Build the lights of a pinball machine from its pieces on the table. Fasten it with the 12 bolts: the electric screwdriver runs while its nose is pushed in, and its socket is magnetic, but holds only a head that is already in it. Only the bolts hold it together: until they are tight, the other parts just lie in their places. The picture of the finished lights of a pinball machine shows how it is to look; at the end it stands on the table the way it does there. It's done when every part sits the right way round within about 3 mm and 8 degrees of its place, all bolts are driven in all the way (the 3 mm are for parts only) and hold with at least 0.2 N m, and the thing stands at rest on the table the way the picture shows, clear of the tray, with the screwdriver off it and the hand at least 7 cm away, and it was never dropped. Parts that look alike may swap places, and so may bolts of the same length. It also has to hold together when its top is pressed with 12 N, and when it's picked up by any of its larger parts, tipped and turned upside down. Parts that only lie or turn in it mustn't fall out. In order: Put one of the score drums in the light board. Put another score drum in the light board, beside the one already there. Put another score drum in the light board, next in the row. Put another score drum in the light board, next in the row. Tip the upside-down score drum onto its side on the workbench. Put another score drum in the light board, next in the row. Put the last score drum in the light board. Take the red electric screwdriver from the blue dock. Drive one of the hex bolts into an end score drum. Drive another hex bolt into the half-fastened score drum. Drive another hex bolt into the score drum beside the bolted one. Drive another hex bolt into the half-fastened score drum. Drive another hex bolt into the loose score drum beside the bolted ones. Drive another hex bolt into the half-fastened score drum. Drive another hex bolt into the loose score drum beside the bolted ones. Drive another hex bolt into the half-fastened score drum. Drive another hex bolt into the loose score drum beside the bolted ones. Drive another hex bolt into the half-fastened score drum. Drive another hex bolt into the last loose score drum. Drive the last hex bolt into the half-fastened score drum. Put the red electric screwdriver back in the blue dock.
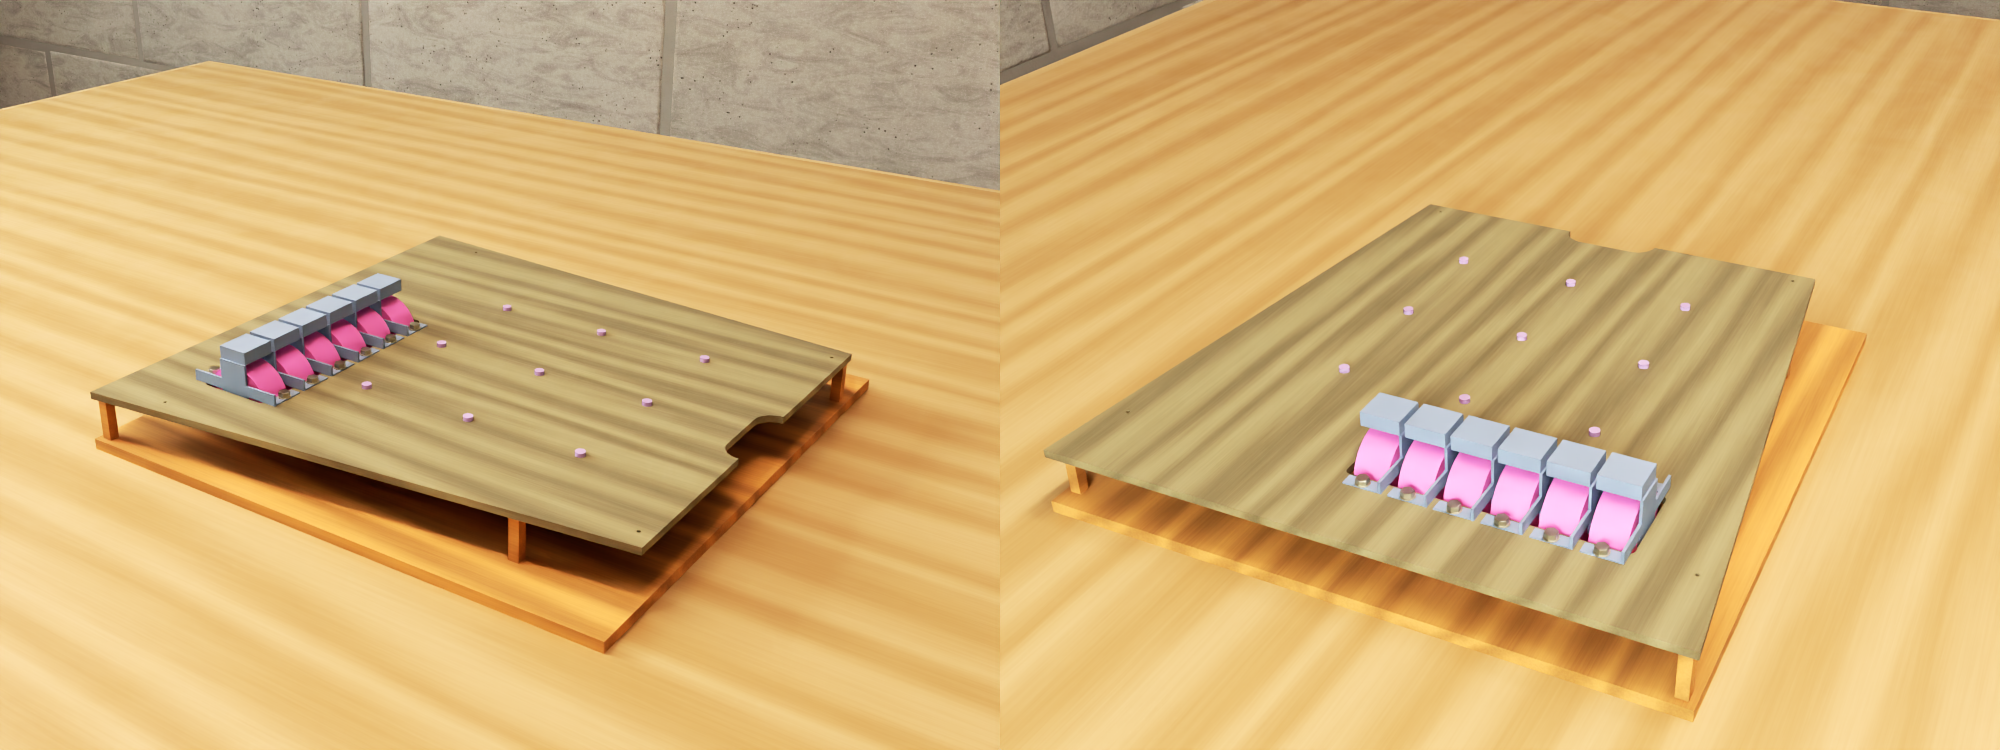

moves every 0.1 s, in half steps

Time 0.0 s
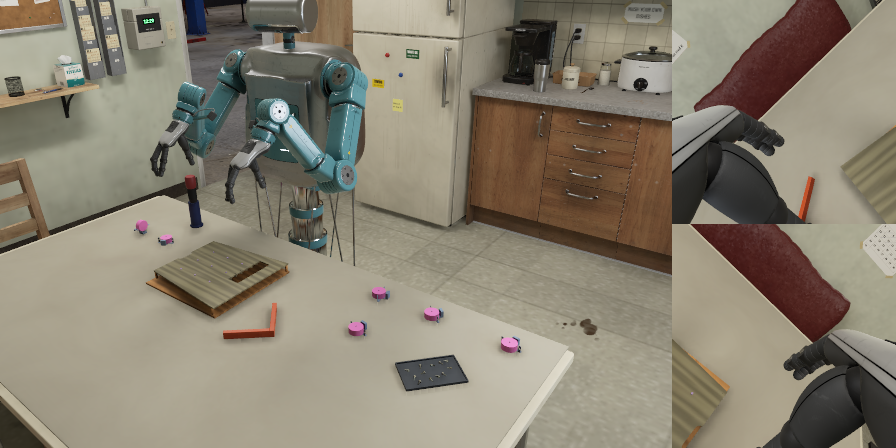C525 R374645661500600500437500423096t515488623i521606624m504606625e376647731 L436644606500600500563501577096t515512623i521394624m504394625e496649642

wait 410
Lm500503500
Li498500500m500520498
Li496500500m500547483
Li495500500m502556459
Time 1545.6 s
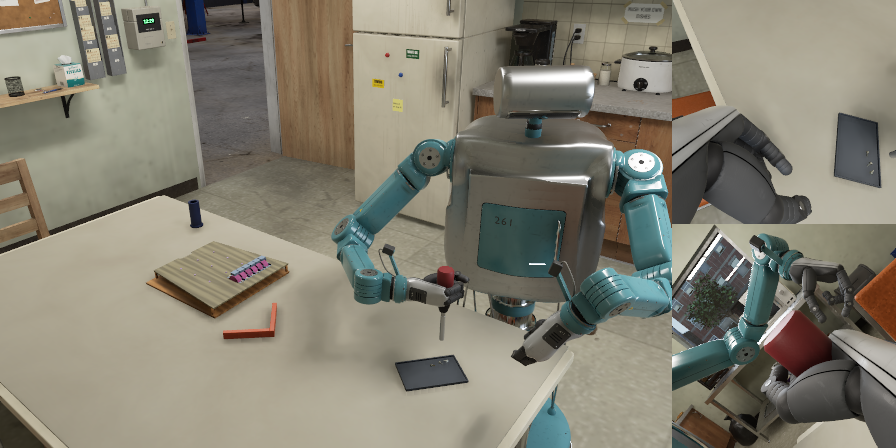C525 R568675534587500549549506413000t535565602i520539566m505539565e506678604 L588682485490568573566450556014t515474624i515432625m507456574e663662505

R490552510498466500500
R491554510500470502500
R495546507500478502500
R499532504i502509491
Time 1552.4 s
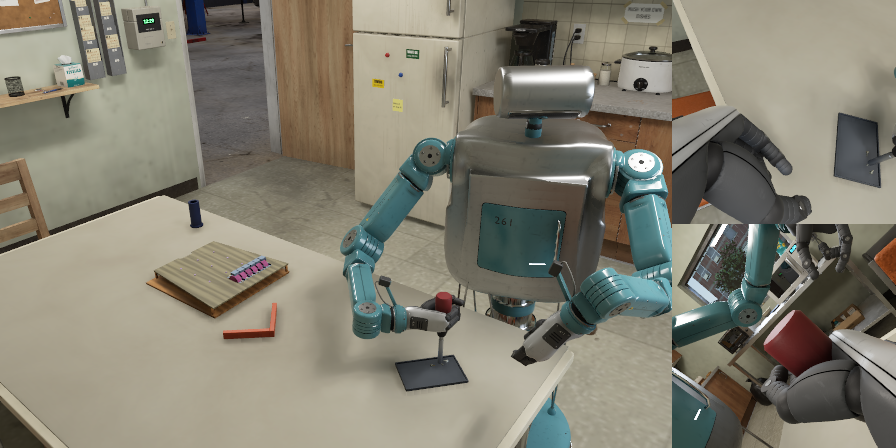C525 R566691537576501565565506424000t535565602i520539566m506539565e512682594 L588682485490568573566450556014t515474624i515432625m507456574e663662505

hold
hold
hold
hold
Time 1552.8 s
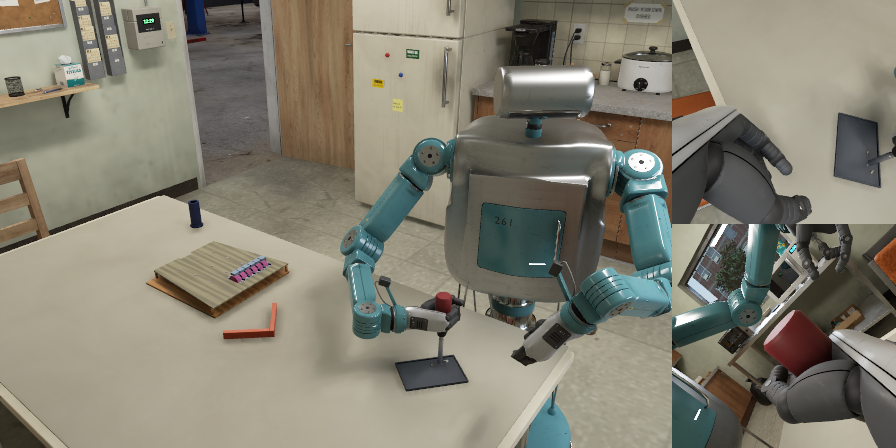C525 R566691537576501565565506424000t535565602i520539566m506539565e512682594 L588682485490568573566450556014t515474624i515432625m507456574e663662505

hold
hold
R501500496500504500500m499508492
R504500485500516500500
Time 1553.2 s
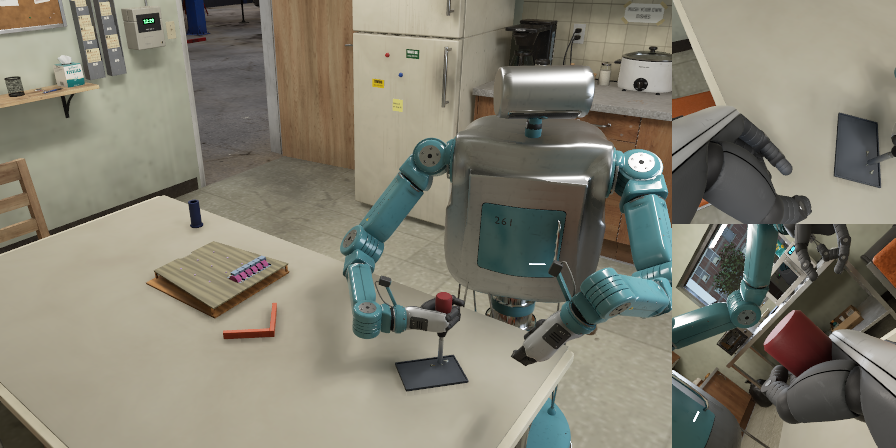C525 R567691536578501563563506422000t535565602i520539566m505539565e512682594 L588682485490568573566450556014t515474624i515432625m507456574e663662505

R504502475498530500500
R505502471498536500500
R505502469500538500500
R504502465500538500500m500508492
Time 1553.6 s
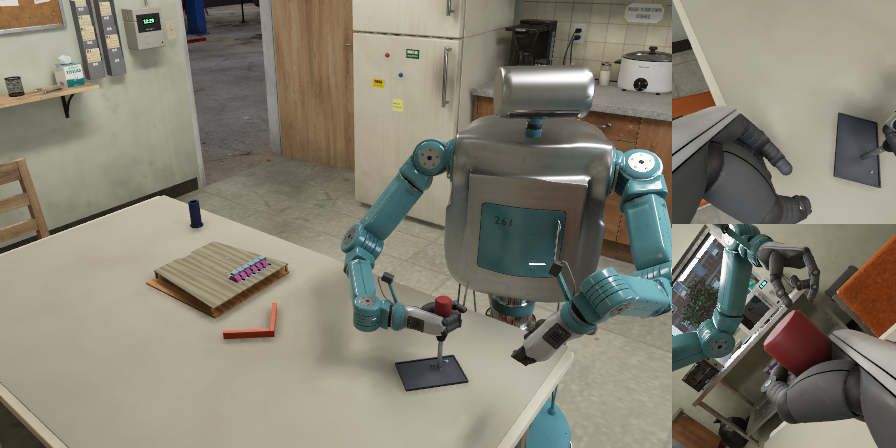C525 R568691528591501541541506409000t535565602i520539566m505539565e512683601 L588682485490568573566450556014t515474624i515432625m507456574e663662505

R502502465500538498500
R497502468500538498500m501508492e502504536
R491500473500538500500
R487500474500538500500
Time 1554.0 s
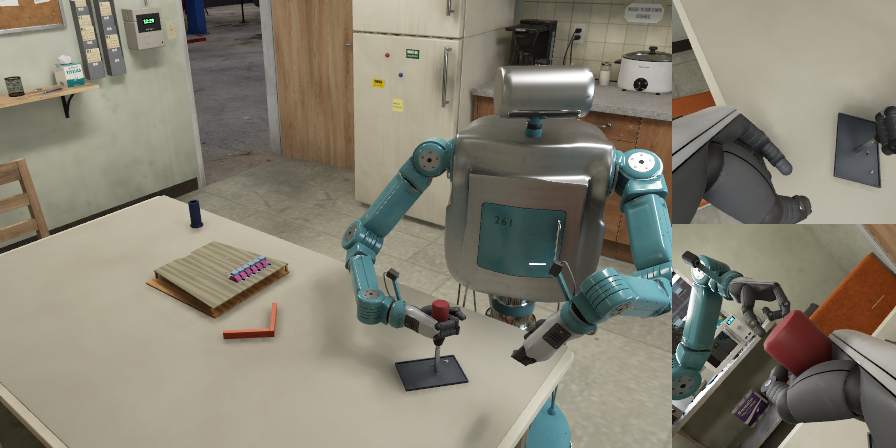C525 R567691521599502514514506401000t535565602i520539566m506539565e513684608 L588682485490568573566450556014t515474624i515432625m507456574e663662505

R485500474500538498500i501509492
R483502472500538498500
R483502472500538500500
R483502472500538500500
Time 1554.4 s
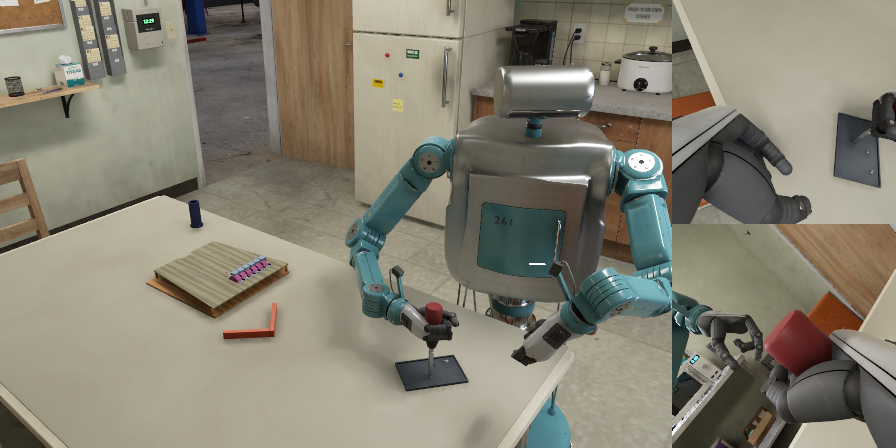C525 R564691514599501486486505401000t535565602i520539566m506539565e515686615 L588682485490568573566450556014t515474624i515432625m507456574e663662505

R482500475500538498500
R480500475500538498500
R478502475500538500500
R477502473500538500500
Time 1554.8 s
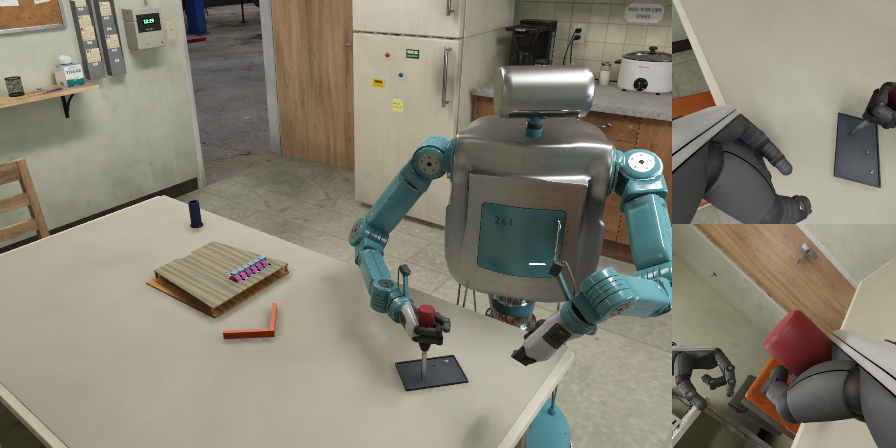C525 R558691507591501459459505409000t535565602i520539566m506539565e518687620 L588682485490568573566450556014t515474624i515432625m507456574e663662505

R477502473500538500500
R477500471500538498500
R477500471498538498500e456470477
R475500474498538500500m499508492e458472471
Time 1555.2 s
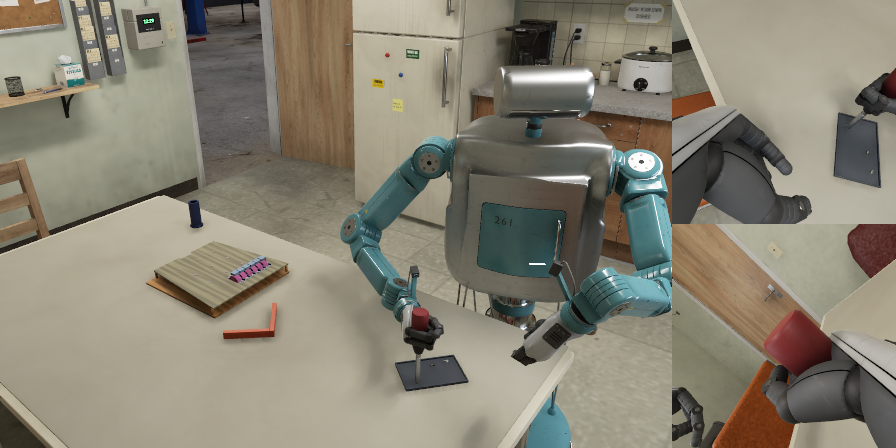C525 R553691501576500436436505424000t535565602i520539566m506539565e512683619 L588682485490568573566450556014t515474624i515432625m507456574e663662505

R474502476500534500500
R481502481500524500500
R485502484500514500500
R489502486
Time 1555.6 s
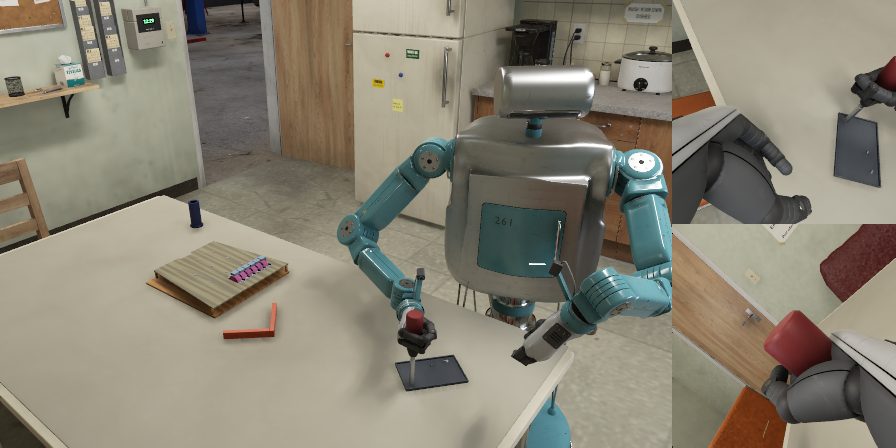C525 R548691496565501424424505435000t535565602i520539566m505539565e510682615 L588681485490568573566450556014t515474624i515432625m507456574e663662505

R492500487
Rm500508492
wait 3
Rm501508492
hold
Ri502508491
hold
hold
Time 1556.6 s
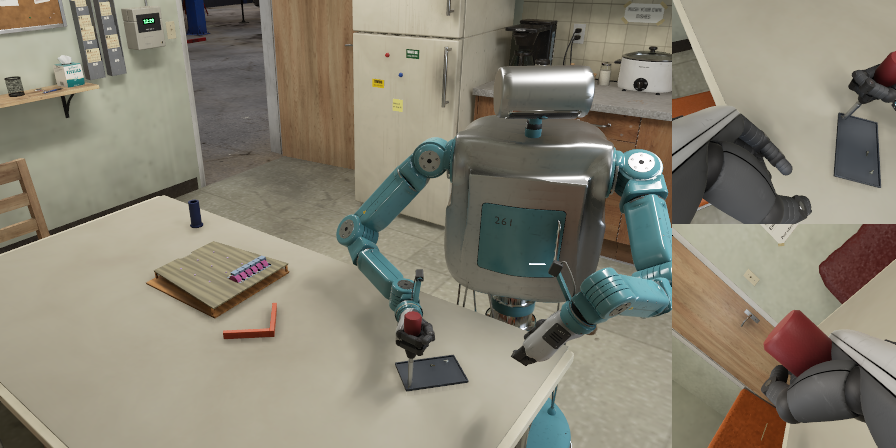C525 R547691495565501424424505435000t535565602i521539566m506539565e509681613 L588682485490568573566450556014t515474624i515432625m507456574e663662505

hold
hold
hold
Ri501509491m499508492
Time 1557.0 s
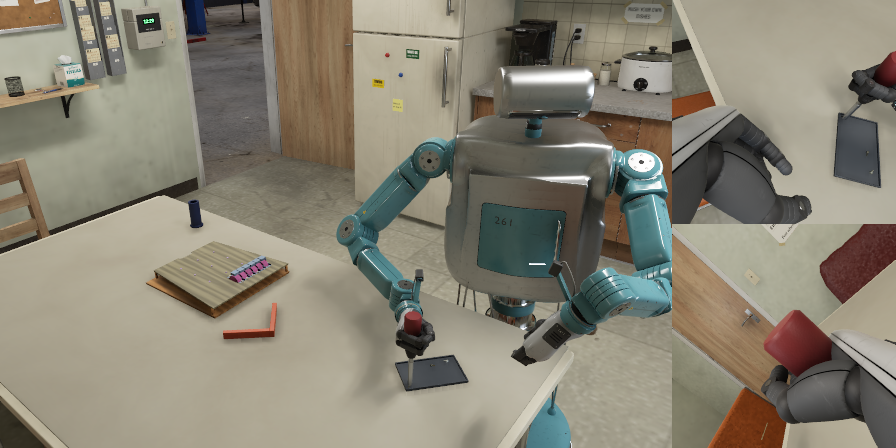C525 R547691495565501424424505435000t535565602i521539566m506539565e509682613 L588682485490568573566450556014t515474624i515432625m507456574e663662505

hold
hold
hold
hold
Ri501509492
hold
hold
hold
hold
Rm501508493
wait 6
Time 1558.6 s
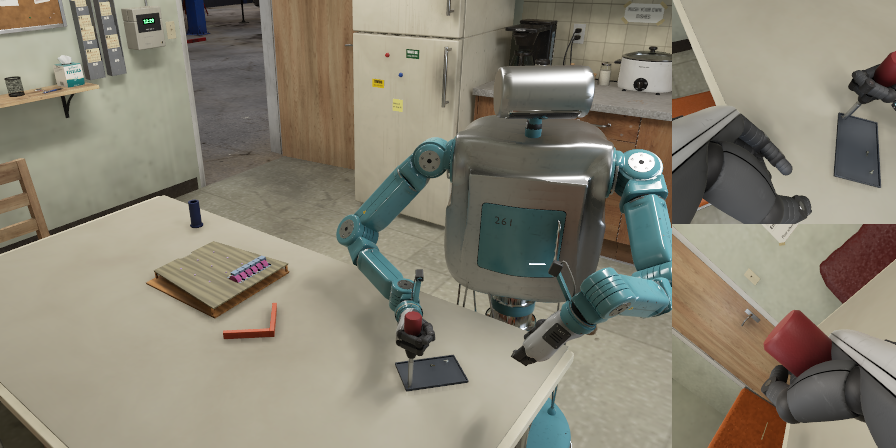C525 R547691495565501424424505435000t535565602i520539566m506539565e509681613 L588682485490568573566450556014t515474624i515432625m507456574e663662505

hold
Rm499508492
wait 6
Ri500509491
hold
hold
Rm501508493
hold
Ri502509491
hold
hold
hold
hold
hold
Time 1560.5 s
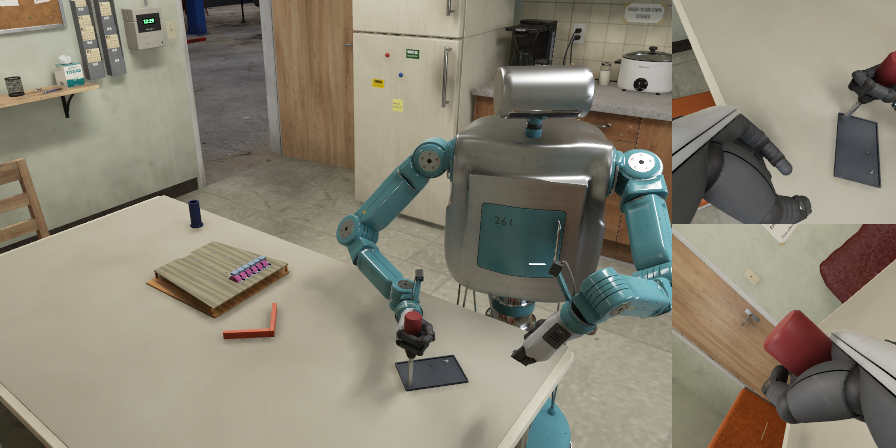C525 R547691495565501424424505435000t535565602i520539566m506539565e509681613 L588682485490568573566450556014t515474624i515432625m507456574e663662505

hold
hold
Rm499508492
hold
hold
Ri501509492
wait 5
Rm501508493
hold
hold
hold
R497502496
R497502492m500508492
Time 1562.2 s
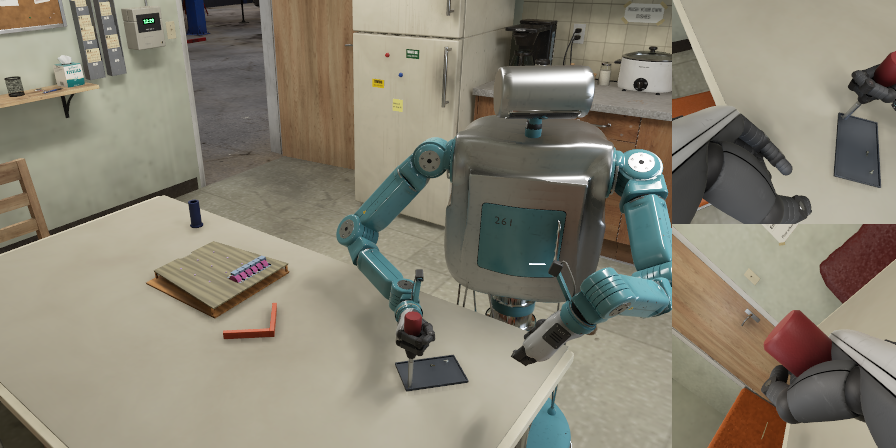C525 R547691495565501424424505435000t535565602i520539566m506539565e509682613 L588681485490568573566450556014t515474624i515432625m507456574e663662505

R497500492
R497498492
hold
hold
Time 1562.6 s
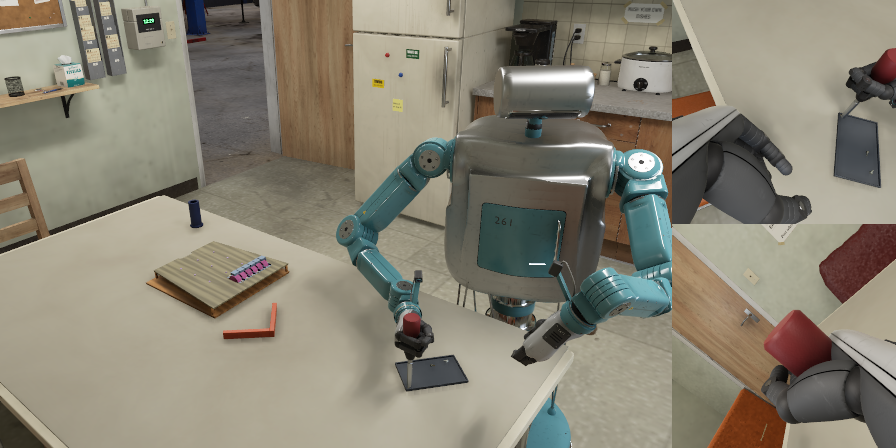C525 R547691494565501424424506435000t535565602i520539566m506539565e509681612 L588682485490568573566450556014t515474624i515432625m507456574e663662505

R500498502
Rm499508492
R500496502
R502494502
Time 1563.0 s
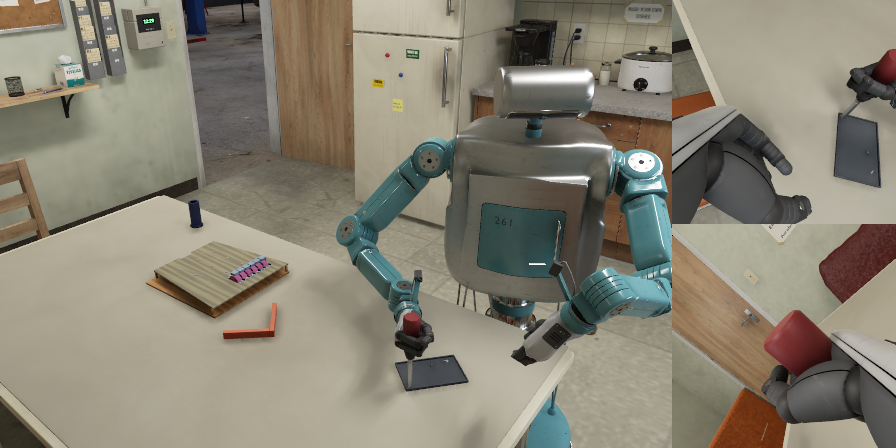C525 R547691494565501424424506435000t535565602i520539566m505539565e509681613 L588682485490568573566450556014t515474624i515432625m507456574e663662505

R502488502498494500500
R505484505498484500500i502508491
R508488509500472500500
R508496513500466500500
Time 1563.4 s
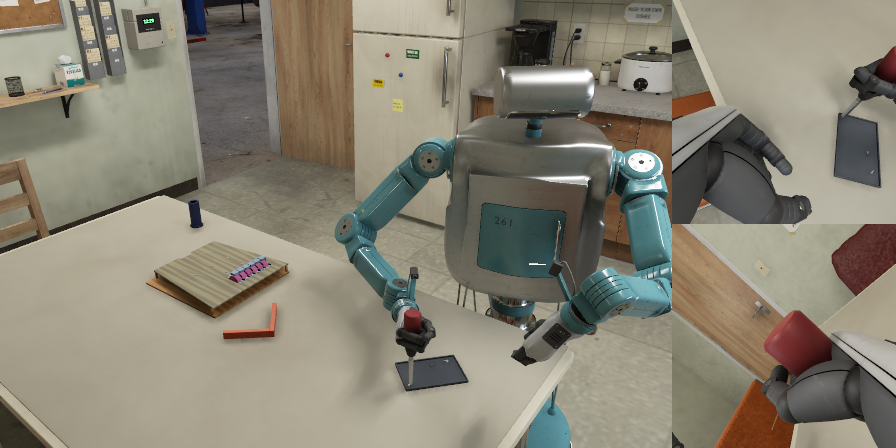C525 R548688496573500432432505427000t535565602i520539566m505539565e508680614 L588681485490568573566450556014t515474624i515432625m507456574e663662504

R506500513500464502500
R505504515502464502500m501508493
R505500517502462502500
R505500517500462502500
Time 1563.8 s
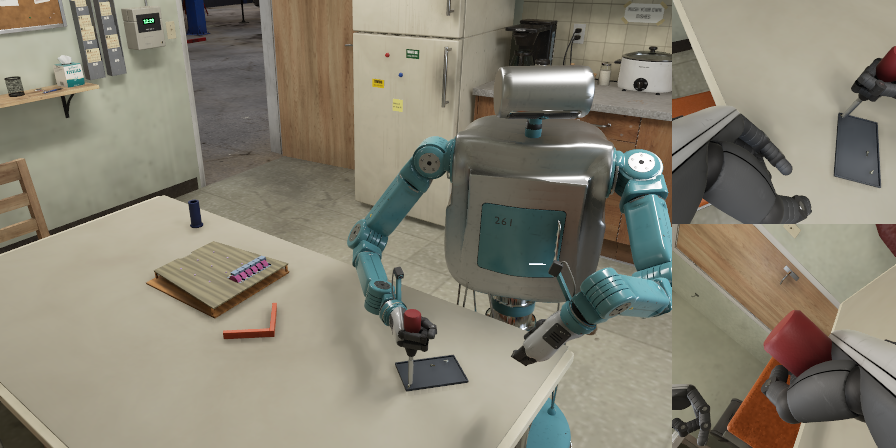C525 R550689500589500454454506411000t535565602i521539566m506539565e517687615 L588682485490568573566450556014t515474624i515432625m507456574e663662504

R505498517500462502500
R505498517498462502500
R508498521497462505500i501509492
R510500523495464509500
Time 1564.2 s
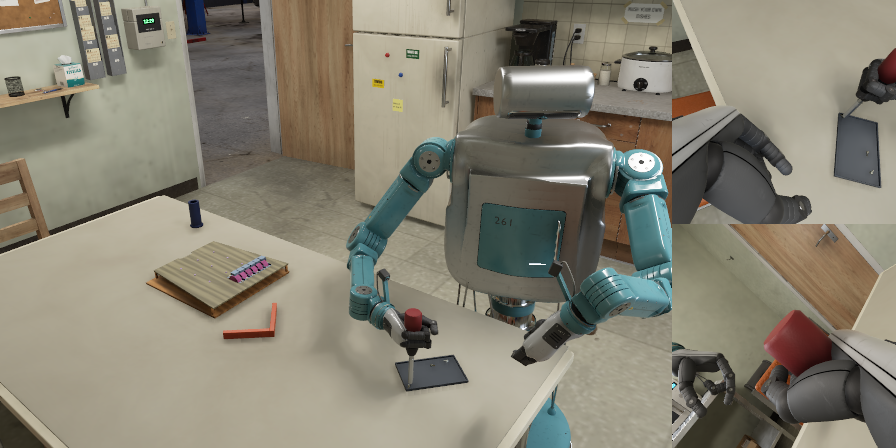C525 R552689505598501480480504402000t535565602i521539566m506539565e516687610 L588682485490568573566450556014t515474624i515432625m507456574e663662505

R511504527494466513500
R515508528491468518500
R519512529487470520500
R519514529486472523500
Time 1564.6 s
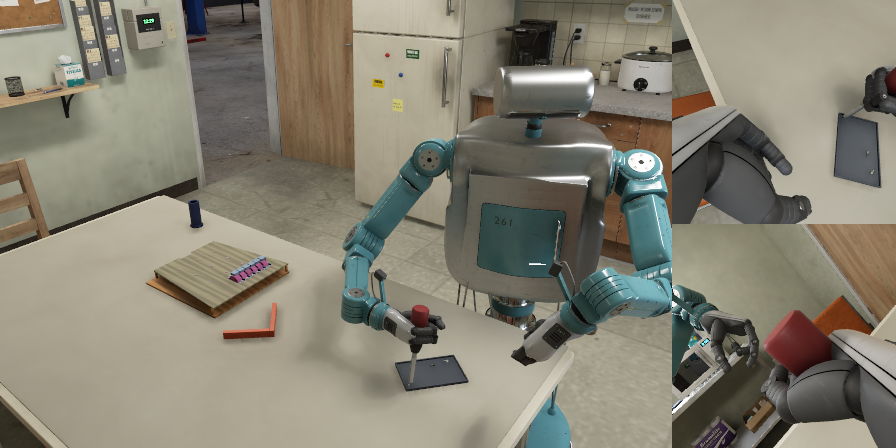C525 R555691511599512503504497400000t535565602i520539566m506539565e513685605 L588682485490568573566450556014t515474624i515432625m507456574e663662505

R519518531484478525500m500508492
R520520533480482528500i501509492
R520524535480482528500
R518528533478482528500
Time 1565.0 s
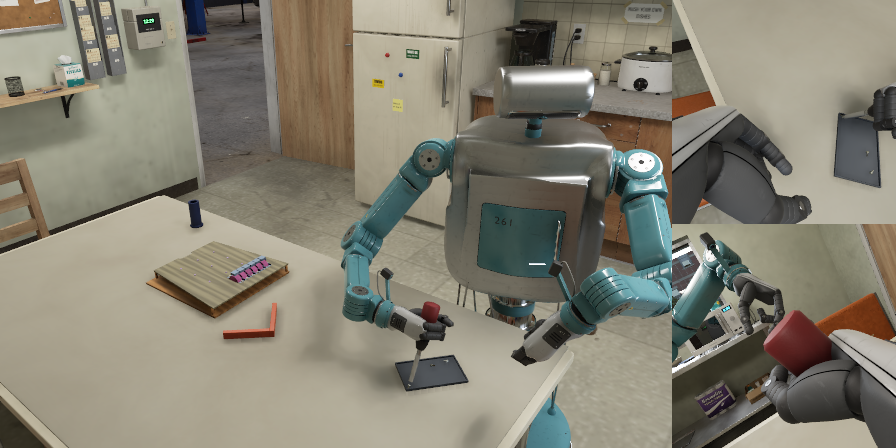C525 R560696519594531515520486403000t535565602i520539566m506539565e512684606 L588682485490568573566450556014t515474624i515432625m507456574e663662505

R516532532478484528500
R513532530478484528500
R511532531480484528500
R509532529478484526500e490492512
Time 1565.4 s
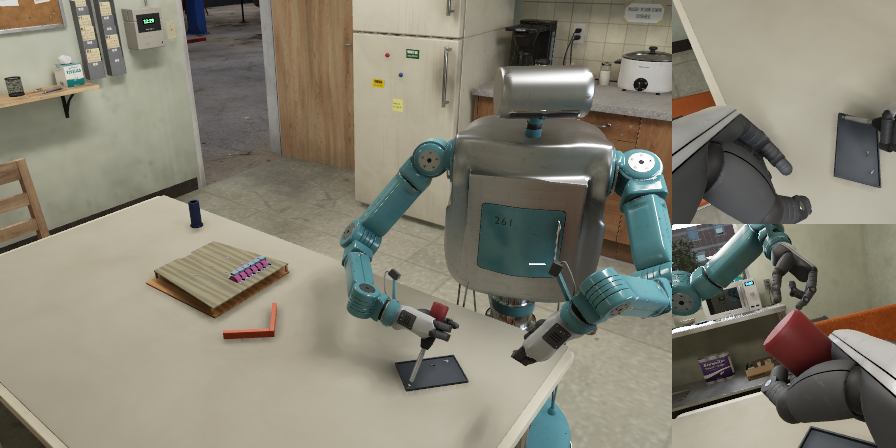C525 R562704526583552519535477409000t535565602i520539566m506539565e511683609 L588682485490568573566450556014t515474624i515432625m507456574e663662505

R505532528478484526500
R503536528478484528500m499508492
R500536526478484528500
R500536522480484528500
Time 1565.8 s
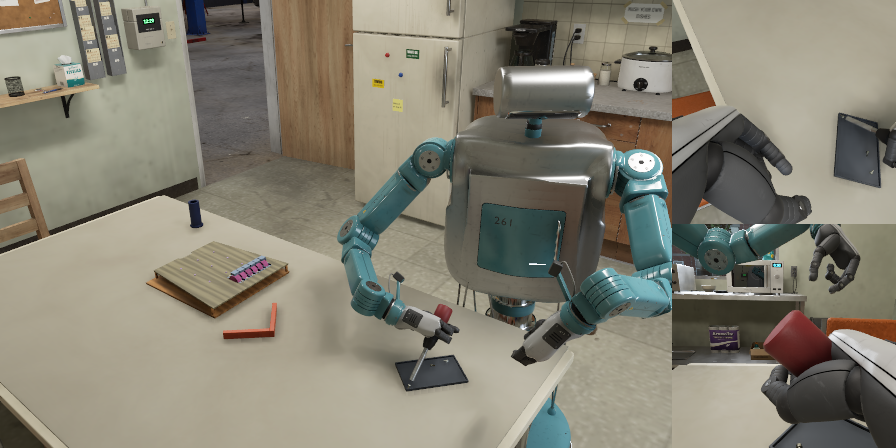C525 R563712532569570518551472419000t535565602i520539566m505539565e510682612 L588682485490568573566450556014t515474624i515432625m507456574e663662505

R497536519480486528500i501509491
R494536515480486526500
R494528511485488519500m501508492
R495518505490492512500
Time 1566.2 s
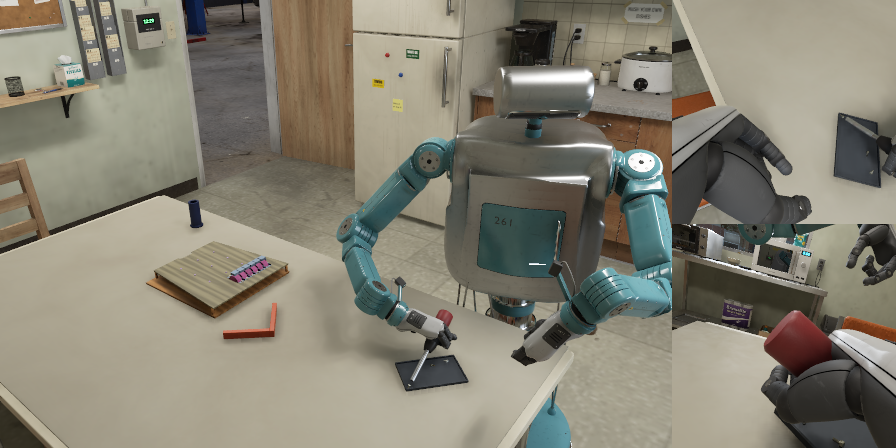C525 R561720535554583515563471428000t535565602i520539566m505539565e509681613 L588682485490568573566450556014t515474624i515432625m507456574e663662505

R496510501
R498506500498500502500i501509492
hold
hold
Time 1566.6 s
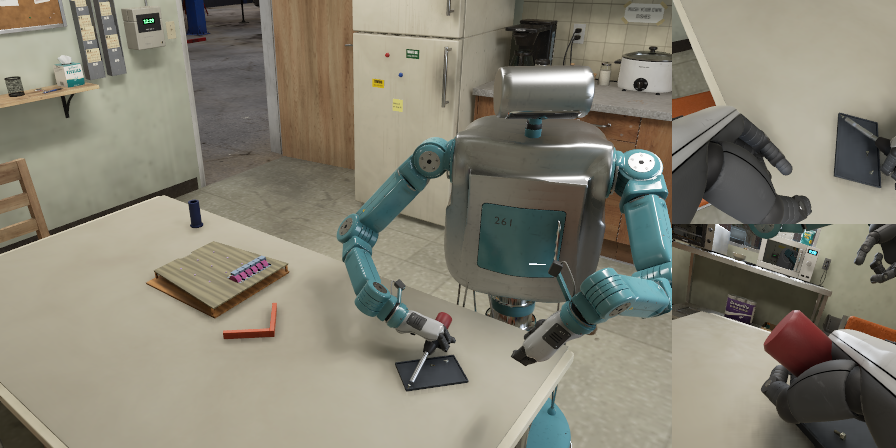C525 R561722535552584513565471429000t535565602i520539566m505539565e510682614 L588682485490568573566450556014t515474624i515432625m507456574e663662504

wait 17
Ri502509492
hold
hold
hold
hold
Ri501509492
hold
hold
hold
hold
hold
hold
hold
hold
Ri501509492
hold
hold
hold
hold
hold
hold
hold
hold
hold
hold
hold
hold
Rm499508492
hold
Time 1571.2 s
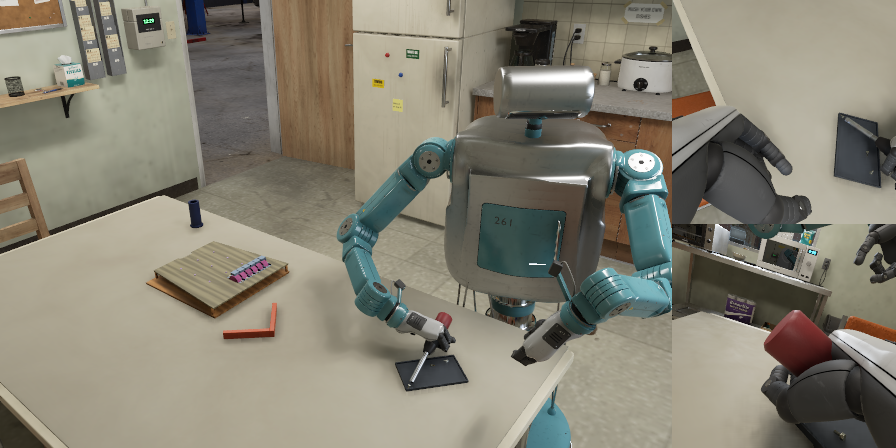C525 R561722535552584513565471429000t535565602i520539566m505539565e510682614 L588682485490568573566450556014t515474624i515432625m507456574e663662504

hold
hold
hold
Rm501508492
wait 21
R494500501500496500500
R489504504500490500500
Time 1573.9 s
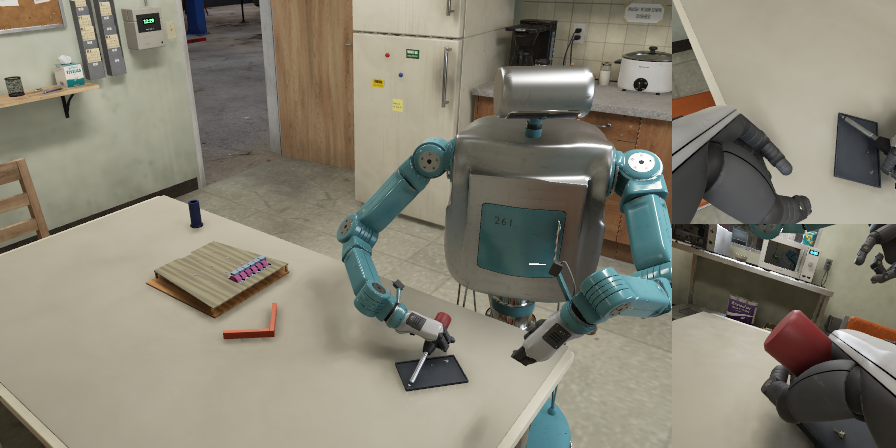C525 R560723535552584515566471431000t535565602i520539566m505539565e509682613 L588682485490568573566450556014t515474624i515432625m507456574e663662505

R487506506500490502500
R489504506500490502500
R492502503
hold
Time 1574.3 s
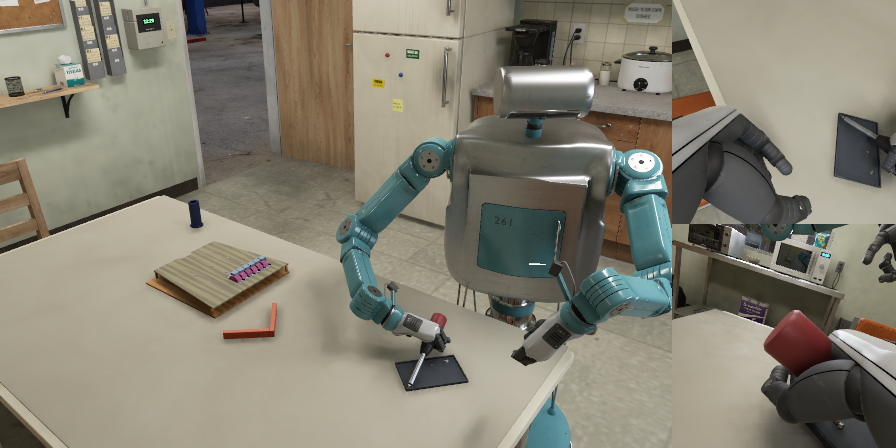C525 R558724537550585518570472435000t535565602i520539566m505539565e509681612 L588682485490568573566450556014t515474624i515432625m507456574e663662505

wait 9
R498500500
R498502500
Ri501509491
R500502500
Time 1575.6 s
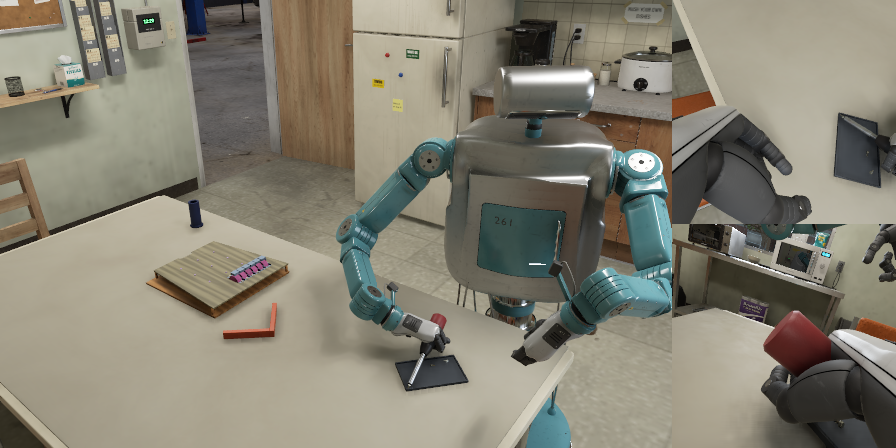C525 R558724537550585517570472435000t535565602i520539566m505539565e509681612 L588682485490568573566450556014t515474624i515432625m507456574e663662505

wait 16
Rm500508492
hold
hold
hold
hold
hold
hold
hold
